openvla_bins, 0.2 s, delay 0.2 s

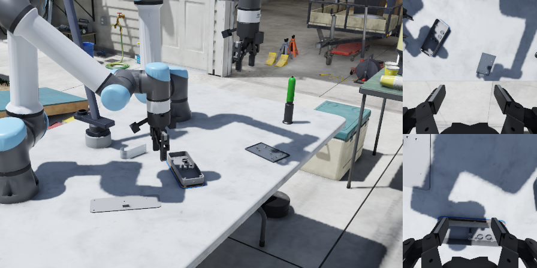R -140 58 1520, -1 92 40, -38 -37 85, 76. L 151 -237 1562, -3 92 40, 56 -32 76, 85. Camera 758, 2 -92 -40

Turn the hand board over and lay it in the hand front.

111 140 100 128 124 127 228 128 128 128 128 128 128 255
